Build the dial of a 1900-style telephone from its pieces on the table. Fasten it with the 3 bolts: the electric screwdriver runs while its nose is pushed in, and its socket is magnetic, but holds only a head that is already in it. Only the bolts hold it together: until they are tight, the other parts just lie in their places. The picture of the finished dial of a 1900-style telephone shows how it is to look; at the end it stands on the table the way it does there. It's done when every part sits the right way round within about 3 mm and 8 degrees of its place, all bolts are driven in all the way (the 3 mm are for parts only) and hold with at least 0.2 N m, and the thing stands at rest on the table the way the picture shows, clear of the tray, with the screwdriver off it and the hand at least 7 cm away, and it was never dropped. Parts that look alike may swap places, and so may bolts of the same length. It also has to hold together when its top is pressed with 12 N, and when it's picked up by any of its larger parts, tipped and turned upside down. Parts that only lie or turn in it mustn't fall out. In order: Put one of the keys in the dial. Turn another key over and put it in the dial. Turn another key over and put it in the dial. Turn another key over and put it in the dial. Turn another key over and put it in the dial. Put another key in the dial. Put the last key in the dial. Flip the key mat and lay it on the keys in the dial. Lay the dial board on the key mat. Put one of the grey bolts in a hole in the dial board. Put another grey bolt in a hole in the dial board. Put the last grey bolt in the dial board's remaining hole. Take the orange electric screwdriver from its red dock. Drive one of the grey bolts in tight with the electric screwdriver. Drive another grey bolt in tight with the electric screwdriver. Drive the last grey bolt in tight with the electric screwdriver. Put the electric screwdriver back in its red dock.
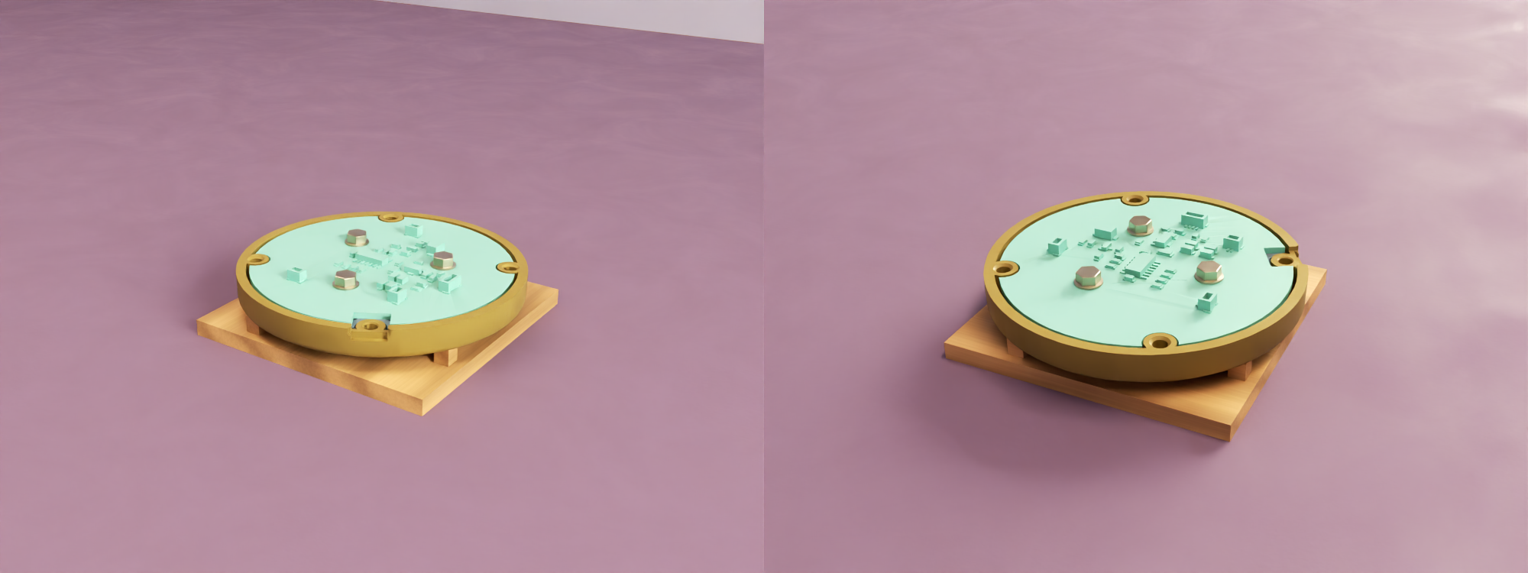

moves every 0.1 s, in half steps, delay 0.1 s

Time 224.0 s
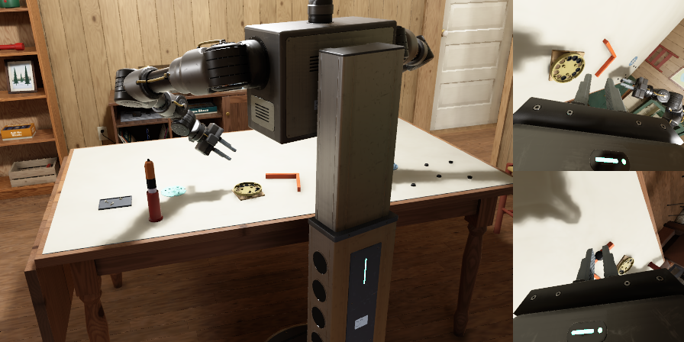C523 R559663654457583464477452415015e641572678 L478655653578561515550425543026e408577588

R381466520518486569500e492534497 L605472529534514455500
R383464520520488569500 L597476526533510461500e541564513
R393468517521490562500 L582478523529506467500
R405470516521494556500 L568480518526504472500
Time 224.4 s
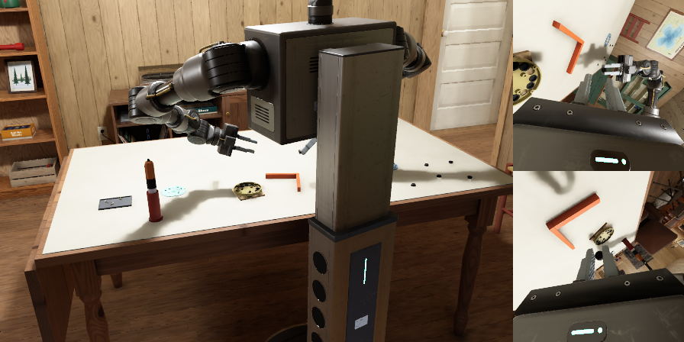C523 R536657658427561467507459409015e640578677 L498650659593532518529406520026e416590590

R421476513518496549500 L549486512518502478500
R437480509515498539500 L533492509513502485500
R451486508512500529500 L518494504507500491500
R464490505508500521500
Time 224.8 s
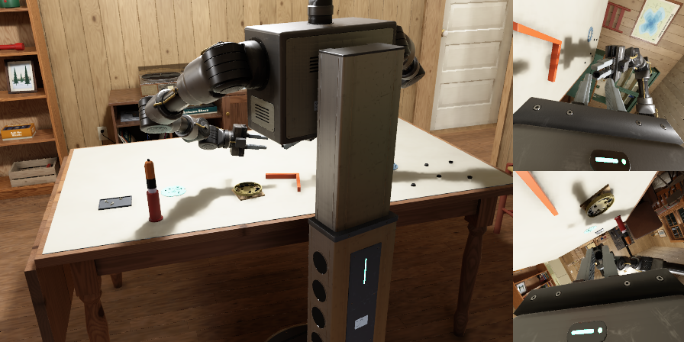C523 R521652660413540471520475405015e635587676 L507647662597517519516402508026e422598592

R480496504 L502500500
hold
R500500500500500502500
hold
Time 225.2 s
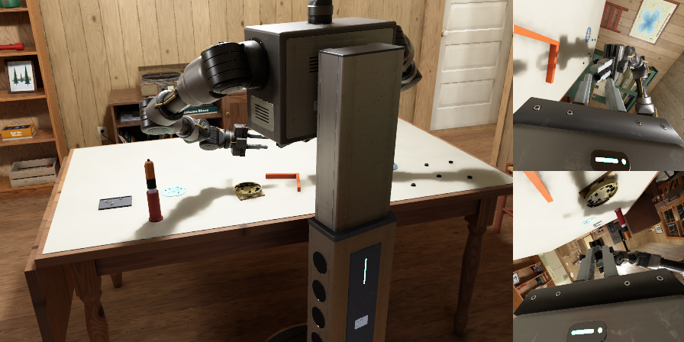C523 R517651661410534472522479405015e632590676 L508647662597516519515401508026e423599592

hold
hold
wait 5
L502500500
L512502501
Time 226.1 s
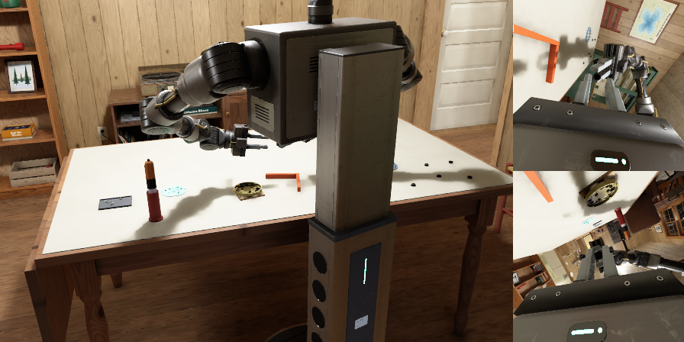C523 R518651661410534472522479405015e633591676 L508647662597516519515401508026e423599592

L524504502500498502500
L535506505500496502500
L535506507500496502500
L529506506
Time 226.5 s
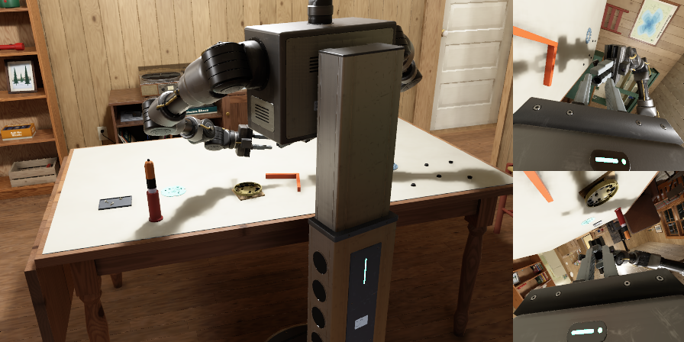C523 R518651661410534472522479405015e633591676 L513648663596517521516402508026e425600593

L520502504500498502500
L512502501
hold
hold
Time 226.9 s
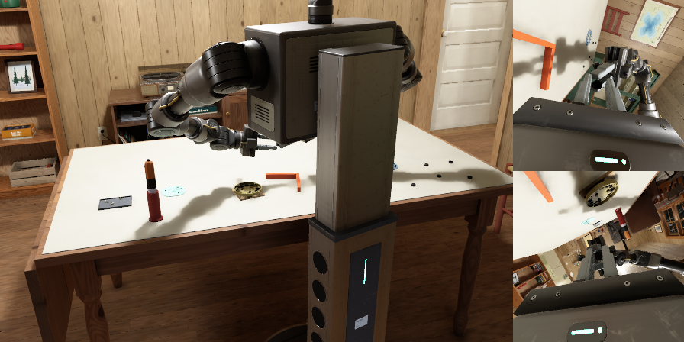C523 R518651661410534472522479405015e633591676 L516649663596518522517402508026e427602594

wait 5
L498500500
L498500500500500500493
L498500500
hold
L500500500500500500493
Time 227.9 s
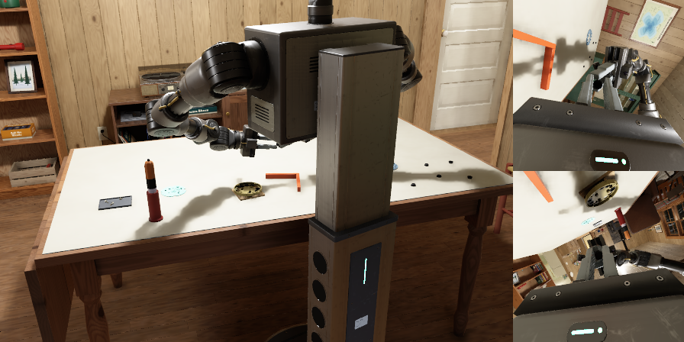C523 R518651661410534472522479405015e633591676 L516649663596518522517402508019e427602594

hold
hold
hold
L500500500500500500493
L500500500500500500504
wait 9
R500498500500500500511
hold
hold
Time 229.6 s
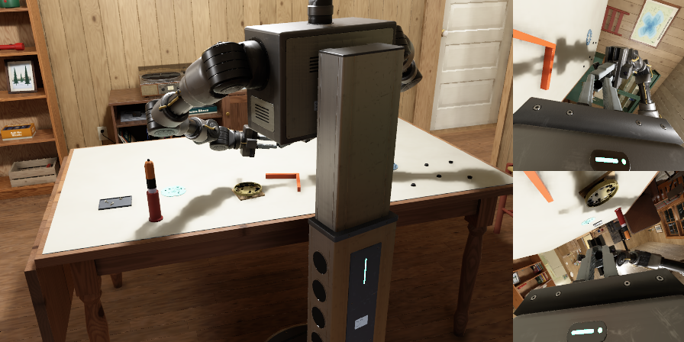C523 R518651661410534472522479405015e633591676 L516649663596518522517402508017e427602594

hold
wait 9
R508498501 L494500497500500502500
R521492506 L481502490503502508500
R539488511505498494500 L470510480506504522500
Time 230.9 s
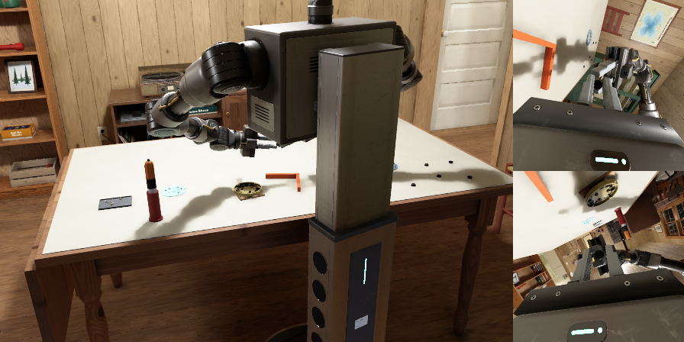C523 R518651661410534472522479405026e633590676 L516649663596518522517402508017e427601594

R553486516514496481500 L465522471511506539500
R555492515527492466500e525430514 L465532463514510553500
R548500516536488453500 L460540455517516563500
R537508513542482444500 L456544452518520569500
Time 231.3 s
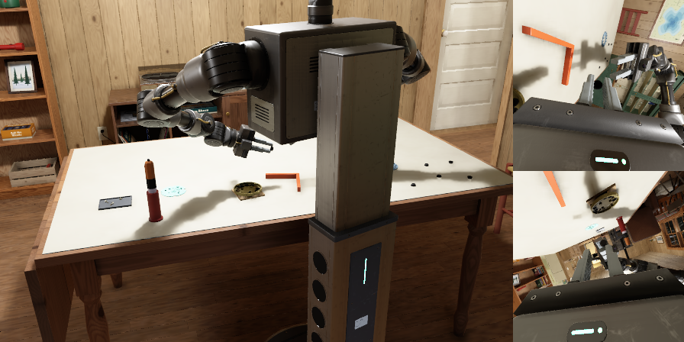C523 R527649664416547473522485404026e639582676 L510653658590538521539408500017e420592594

R531512511541478440500 L454546452516524571500e497408536
R529512512541476438500 L456544450512526569500
R529512512539476437500e384432552 L454542450510530569500
R529510512535474437500 L454542450506532568500
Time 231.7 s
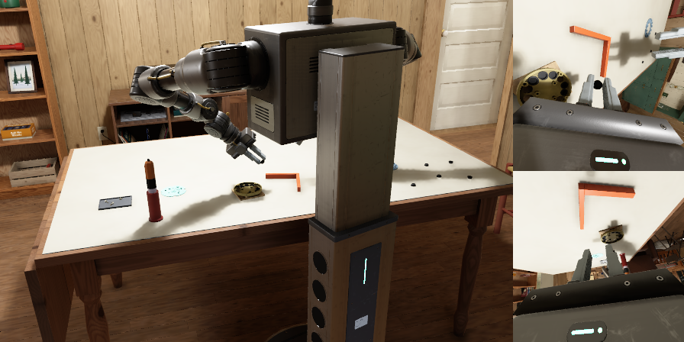C523 R534650666443580481533501405026e630569684 L501662649566574515575436482017e418576600

R527506512529474441500 L452542452502534568500
R525504510524478448500 L456542452499534564500e567474555
R521500510518482456500 L460538455497532558500e568494548
R517500507513486465500 L467538463494528549500e561518537
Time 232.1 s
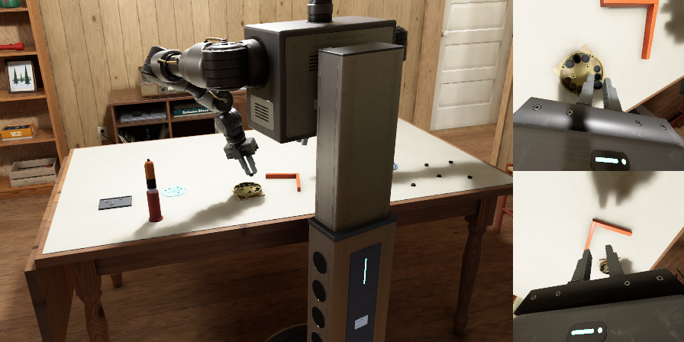C523 R540652669480598493549504413026e606558691 L491670639529595507589475461017e428565610

R512500505510490473500 L473540470493522539500
R508500501505492484500 L484538479494516527500
L493534489497508514500
L502524498
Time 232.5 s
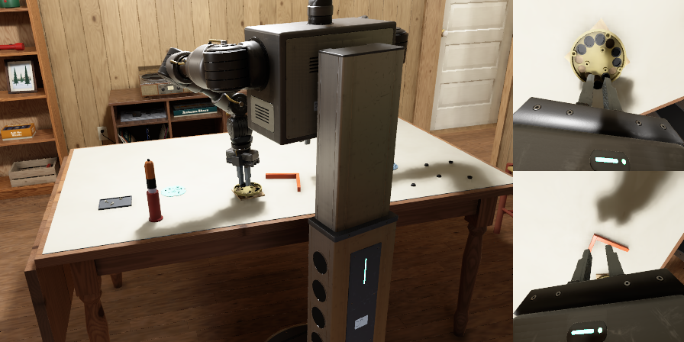C523 R542652670499600500556500417026e592555692 L485678633503600501585498448017e439569617

R500500500
L502504500
hold
hold
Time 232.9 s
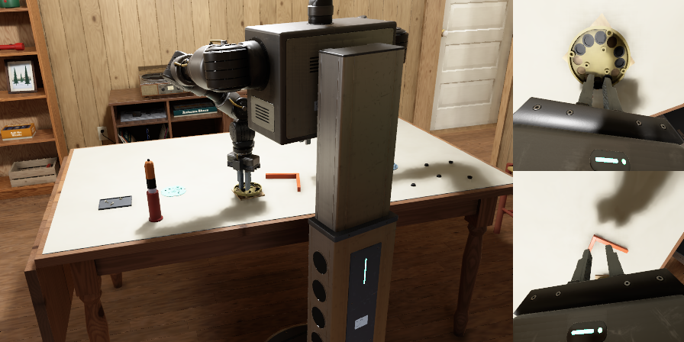C523 R543652670500600499557500418026e592555692 L485681632500600501585500447017e441571617

hold
hold
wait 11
L502504498
L504508498
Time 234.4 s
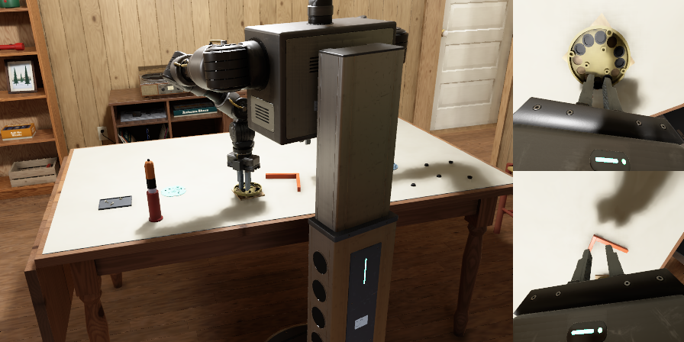C523 R542652670500600499557500418026e591555692 L485681632500600500585500447017e441571617

L504510500500500502500
L502508500e504514498
L500506500
L498506498e491518493
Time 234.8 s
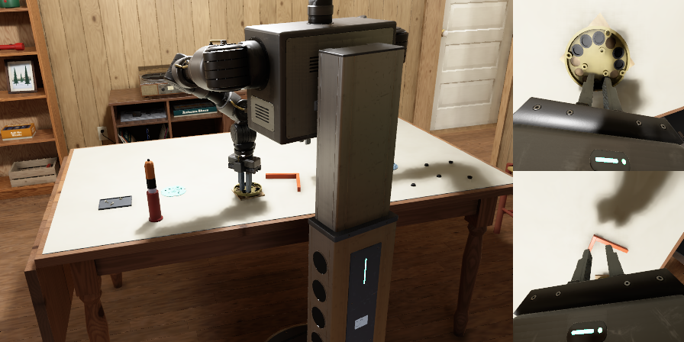C523 R543652670500600499557500418026e591554692 L486683632500600500585501447017e442574617

L498504500
L500504500e491518493
L498502502
hold
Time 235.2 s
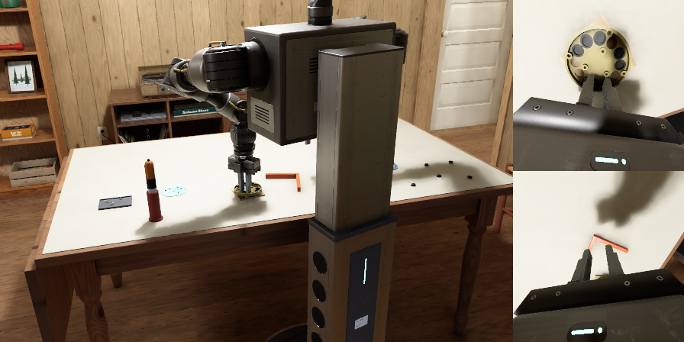C523 R542652670500600499557500418026e592555692 L486684632500600501585501447017e441576616

L500502500
L500504500
hold
hold
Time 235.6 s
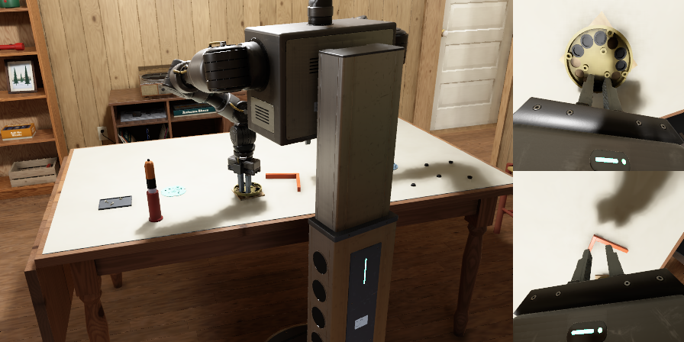C523 R542652670500600499557500418026e592555692 L485684632499600500585501447017e441577615

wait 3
L500500500500500500515
L500500500500500500504
hold
hold
